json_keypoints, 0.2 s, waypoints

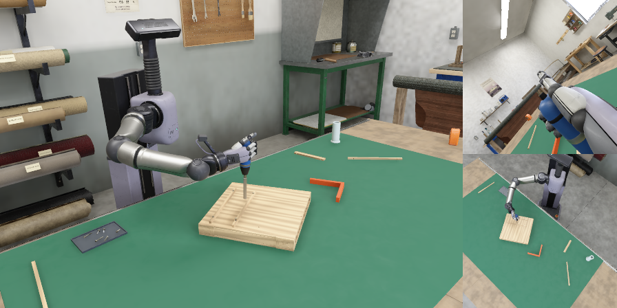R 573 -271 256, 8 98 16, 99 -9 5, 0, tips 57 80 66, 18 41 78, 4 34 74, -9 35 72. Base. Camera 945 -1329 654, -36 86 -37, 93 37 -4
{"arm": {"points": [563.2, -389.0, 236.8, 563.2, -270.0, 255.7, 583.1, -271.9, 256.8], "thumb": [57.1, 79.6, 66.0], "index": [18.0, 40.8, 78.5], "middle": [4.0, 33.8, 73.6], "ring": [-9.4, 34.8, 72.0]}, "base": [0.0, 0.0, 0.000]}

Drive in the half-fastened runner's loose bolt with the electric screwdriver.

{"arm": {"points": [565.0, -456.9, 238.4, 564.7, -338.5, 259.8, 584.6, -340.3, 261.2], "thumb": [54.3, 80.4, 67.2], "index": [18.0, 39.6, 73.3], "middle": [4.1, 33.9, 67.4], "ring": [-9.4, 34.0, 67.9]}}
